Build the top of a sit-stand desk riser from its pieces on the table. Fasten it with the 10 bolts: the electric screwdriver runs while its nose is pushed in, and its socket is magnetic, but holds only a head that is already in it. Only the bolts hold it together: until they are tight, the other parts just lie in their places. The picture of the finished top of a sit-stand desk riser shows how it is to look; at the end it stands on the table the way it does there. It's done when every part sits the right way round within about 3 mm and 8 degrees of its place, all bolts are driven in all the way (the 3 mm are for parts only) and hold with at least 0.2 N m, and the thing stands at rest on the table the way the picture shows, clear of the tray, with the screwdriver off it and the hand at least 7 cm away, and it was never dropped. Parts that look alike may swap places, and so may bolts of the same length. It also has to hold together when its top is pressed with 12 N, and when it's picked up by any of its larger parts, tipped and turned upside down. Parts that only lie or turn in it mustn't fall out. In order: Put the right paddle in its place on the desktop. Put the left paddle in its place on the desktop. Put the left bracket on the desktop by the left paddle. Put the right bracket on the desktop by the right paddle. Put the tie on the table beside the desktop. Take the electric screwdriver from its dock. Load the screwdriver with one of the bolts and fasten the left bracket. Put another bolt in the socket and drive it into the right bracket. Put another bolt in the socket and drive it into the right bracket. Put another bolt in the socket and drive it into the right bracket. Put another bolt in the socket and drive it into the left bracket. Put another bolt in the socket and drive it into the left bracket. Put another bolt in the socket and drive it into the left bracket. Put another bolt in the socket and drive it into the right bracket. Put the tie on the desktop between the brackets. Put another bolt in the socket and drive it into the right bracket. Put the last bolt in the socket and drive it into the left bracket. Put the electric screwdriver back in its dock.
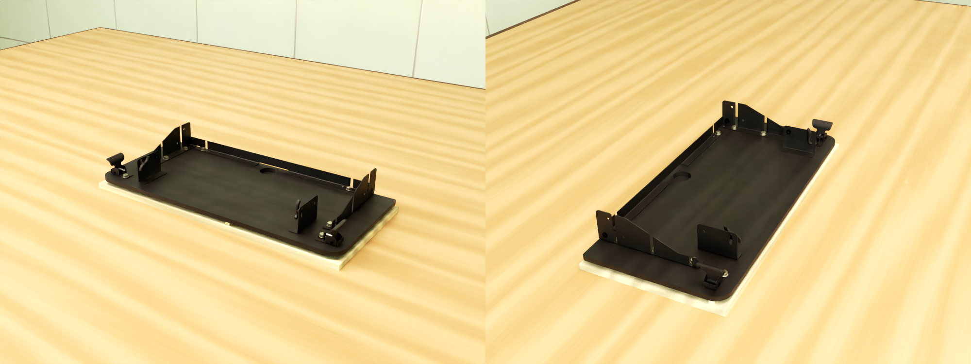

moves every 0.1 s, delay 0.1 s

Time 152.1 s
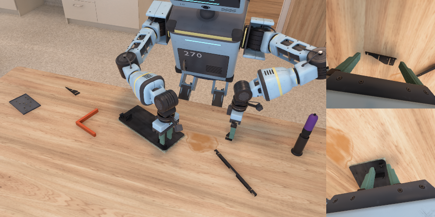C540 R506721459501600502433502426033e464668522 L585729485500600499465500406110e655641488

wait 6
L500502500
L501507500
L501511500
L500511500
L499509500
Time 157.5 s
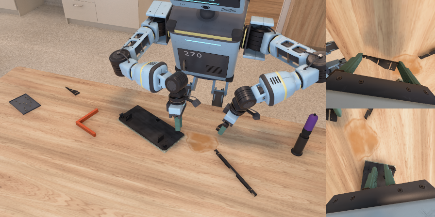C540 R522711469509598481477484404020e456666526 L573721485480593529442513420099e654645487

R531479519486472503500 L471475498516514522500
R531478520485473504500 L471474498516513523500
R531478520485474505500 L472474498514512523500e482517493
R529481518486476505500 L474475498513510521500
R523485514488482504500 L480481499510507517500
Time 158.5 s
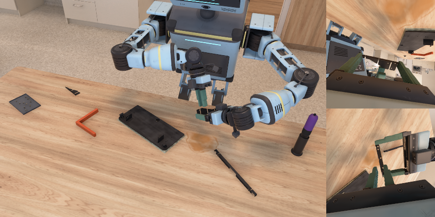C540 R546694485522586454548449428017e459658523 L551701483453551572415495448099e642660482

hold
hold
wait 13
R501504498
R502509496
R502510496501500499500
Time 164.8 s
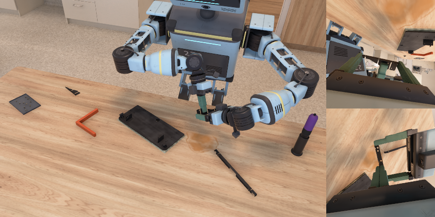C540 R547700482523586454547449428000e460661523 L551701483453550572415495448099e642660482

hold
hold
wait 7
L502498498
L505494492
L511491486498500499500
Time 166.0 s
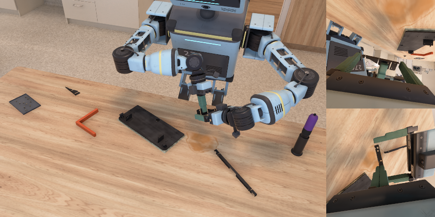C540 R547700482523586454547449428000e460661523 L551701483453550572415495448110e642660482

L517489482494500496500
L523490480489500493500
L529493478482500488500e513472504
R499500500501503499500 L532495477478500485500
R497502500503507497500 L533493477477500485500
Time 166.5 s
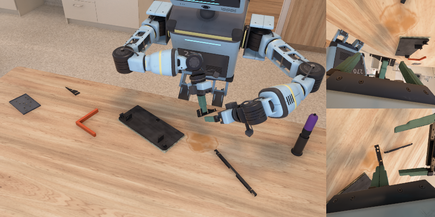C540 R548700482523586454547449428000e460661523 L562696473459567562414496449110e646652483

R495505499505513495500 L529493480480500487500
R492506498508520493500 L521495485485500490500
R490507498510524491500 L513497490490500493500
R489508498511526490500
R489508498511527490500
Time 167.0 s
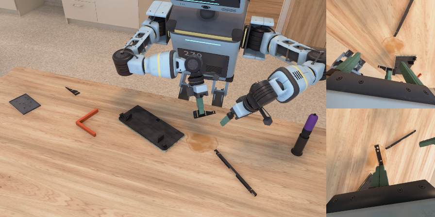C540 R544702481519589459518456412000e460665524 L575693463476590536414497449110e652641487

R489508498510528491500 L500500500500501500500
R489509498510528492500 L500500500e499496500
R489508499510528492500
R488509499510528493500
R488510499509528493500
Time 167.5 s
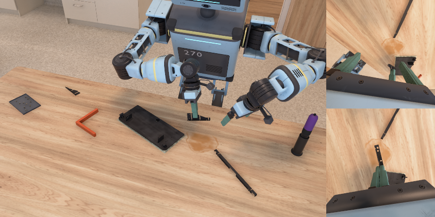C540 R538706480516594468463476410000e460671526 L575693463477591535413497450110e652640487

R488508498508529494500
R489508498509529495500
R490508498509529495500
R489508499508529496500
R489507499507529496500
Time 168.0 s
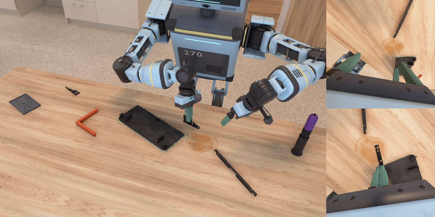C540 R532712479511597478419496442000e460677527 L575693463477591535413497450110e652640487

R489507498507529497500
R489508498508530498500
R489507498507530498500
R489508498506530499500e499502498
R489508498506530499500e496495497
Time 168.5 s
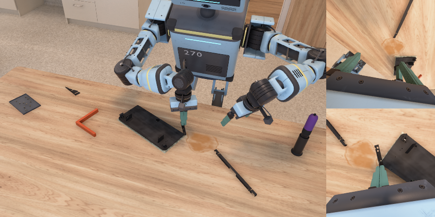C540 R526716479507599487400506495000e461681528 L575693463477591535413497450110e652640487

R488507498507530499500
R488507497506530500500e500496499
R490511499506529501500e499495498
R490510498505527501500 Le500497500
R492511499504521501500e501504501
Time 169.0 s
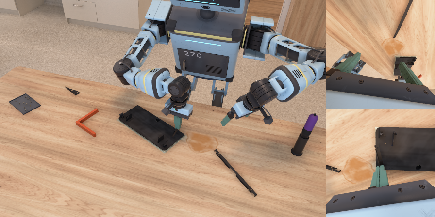C540 R520720477502600497414503551000e460679527 L575693463477591535413497450110e652641487

R496514500501511501500 Le500498500
R499515501e501509501
R500504499
R500503501501500500500
R500498499
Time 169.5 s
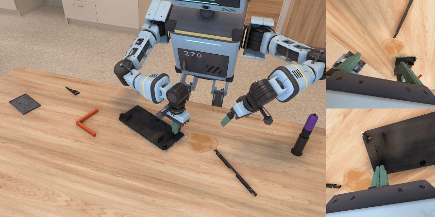C540 R518727477500600500426500567000e460682528 L575693463477591536413498450110e652641486

hold
hold
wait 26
R501502500
R501503499
R500504499
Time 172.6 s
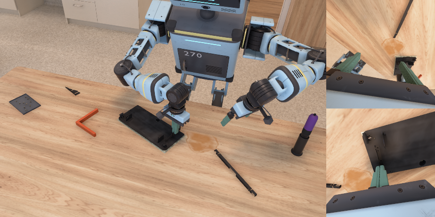C540 R518727477501600500426500567000e461681528 L575693463477591535413497450110e652641487

R499504500
R499504500
hold
R500502500
hold
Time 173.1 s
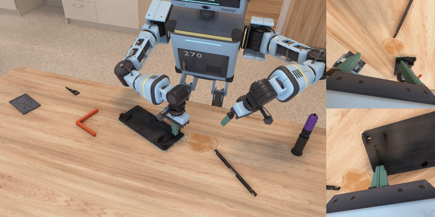C540 R518728477500600500426500567000e461682528 L575693463477591535413497450110e652641487

R501502500
hold
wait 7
R501502500500500499514
R501502500500500499507
R500501500501500499500
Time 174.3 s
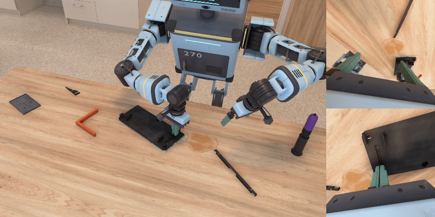C540 R518729477500600500426500567008e461682528 L575693463477591535413497450110e652641487

hold
hold
hold
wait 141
R500497500500500500514
R499492500
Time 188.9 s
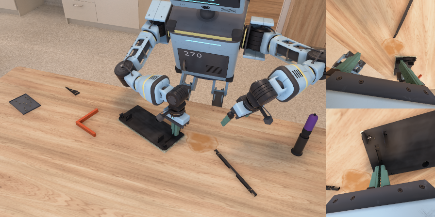C540 R518729477501600501426500567004e461682528 L575693463477591535413497450110e652641487

R499487500
R500481500
R500476500
R500472500e495477494
R500473500e494473494 Le500496501
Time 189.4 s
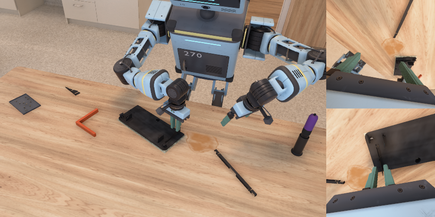C540 R518719477501600501426500567018e460679527 L575693463477591535413497450110e652641487

R500478500e496476496
R500486500e497482498
R500493500
L500501500
R500500500
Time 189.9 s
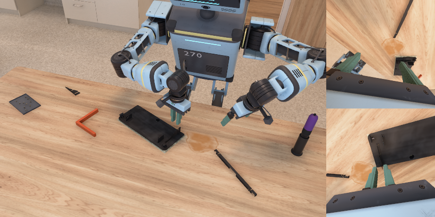C540 R518711477501600501426500567018e458668525 L575693463477591535413497450110e652640487

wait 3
B500498500
B499495500
B498491500
B498487500
B497482500
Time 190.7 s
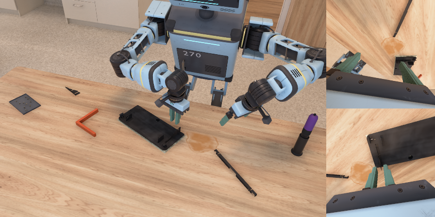C540 R516711478501600501426500567018e457668526 L574693464477591535413497450110e650640488

B496478500
B496475500
B496472500
B495469500
B494467500
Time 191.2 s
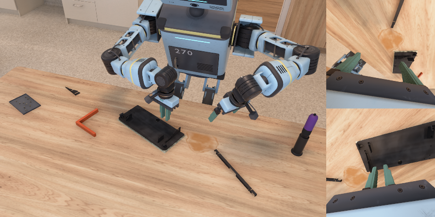C540 R504711483501600501426500567018e445668531 L562693470477591535413497450110e638640493

B494465500
B494464500
B494463500
B494463500
B494463500
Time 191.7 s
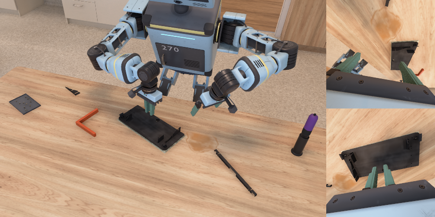C540 R487711492501600501426500567018e428668540 L544693478477591535413497450110e621640502

B494464500
B494465500
B495467500
B495470500
B496472500
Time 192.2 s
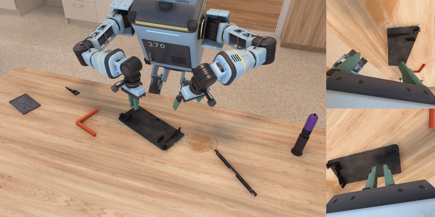C540 R469711501501600501426500567018e410668549 L526693487477591535413497450110e603640511

B496475500
B496479500
B497483500
B498487500
B499491500
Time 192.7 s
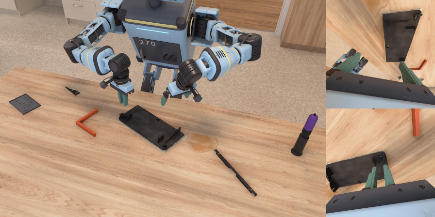C540 R457711507501600501426500567018e398668555 L515693493477591535413497450110e591640517

B499495500
hold
hold
hold
hold
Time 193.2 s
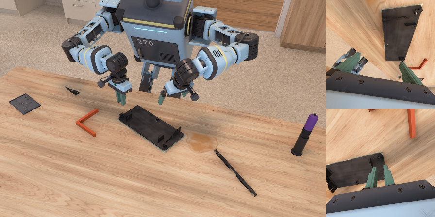C540 R455711508501600501426500567018e396668556 L513693494477591535413497450110e589640518

hold
hold
hold
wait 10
R497501502500500500504
R490502507
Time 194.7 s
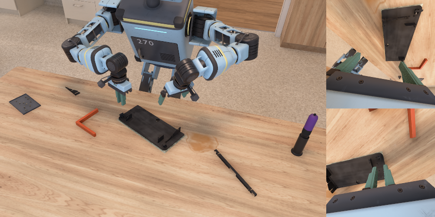C540 R455711508501600501426500567018e396668556 L513693494477591535413497450110e589640518

R481504513500500500506
R472506520
R466507524500501500513
R462508524
R462508524500500500516
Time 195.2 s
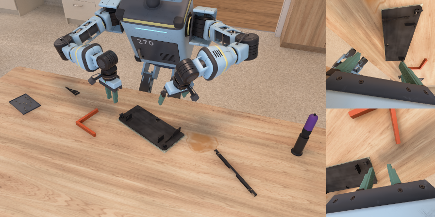C540 R441714518501600500426501568037e383670564 L512693494477591535413497450110e589640518

R463507525
R465508525501500500517
R465509525
R465509526501500500517
R465509525500501500500
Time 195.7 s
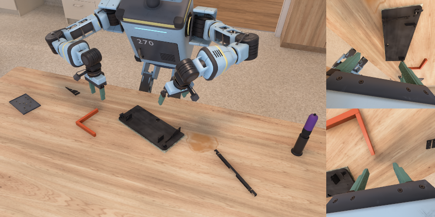C540 R420718531501600500426500568075e367672583 L513693494477591535413497450110e589640518

R464509525500501500517
R463508525
R463508526500500501511e483490541
R464508526
R464507526
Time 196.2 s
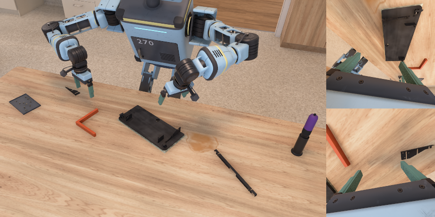C540 R400723545500600500427500568109e355670605 L512693494477591535413497450110e589640518

R464508525
R463508525
R464507525500501500500
R470506522
R477505516
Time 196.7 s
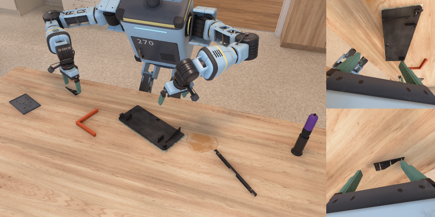C540 R380727559500600500428501569109e350664628 L512693494477591535413497450110e589640518

R486503509
hold
hold
hold
R500500500
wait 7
R500501500
R502506500
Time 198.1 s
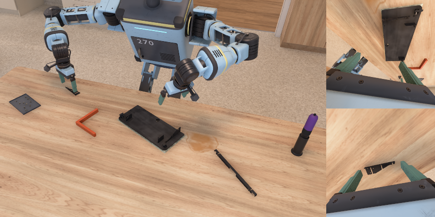C540 R375728563500600500428500569109e350661634 L512693494477591535413497450110e589640518

R504512500
R504513500
R502510500
R501507500
R500505500
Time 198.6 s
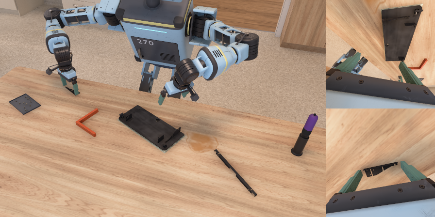C540 R377733563500600500428500569109e350663633 L512693494477591535413497450110e589640518

R500504500
hold
R500501500
R500501500
R500501500
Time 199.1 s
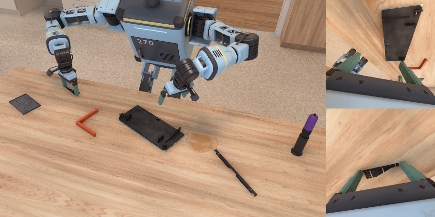C540 R377735563500600500428500569109e350663633 L512693494477591535413497450110e589640518

R500501500
R500501500500500500481
hold
hold
hold
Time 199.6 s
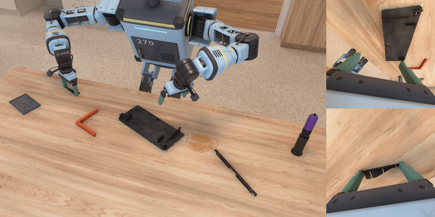C540 R377735563500600500428500569100e350663633 L512693494477591535413497450110e589640518

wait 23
R500498500 L499500501500500500497
R502492499 L492500504498500500500
R506485497502501498500 L482500508496499501489
R518482490506503492500 L471500514494498502500
R532483483509504486500e501507469 L463500518492498502477
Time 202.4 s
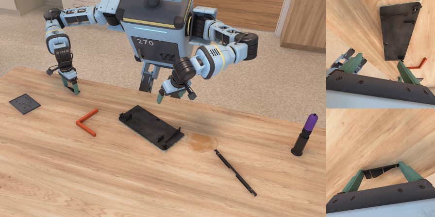C540 R378732562501600501428501570100e350663632 L509693496476592532414495450096e588639517

R539485480511505483500 L459500521491498502500
R541485480512505482500 L458500522491498502469e478488494
R542484480513505482500 L458500522491498502500
R542483479513505482500 L457500522491498502470
R541483479514505483500 L457502521491498502500e466488495
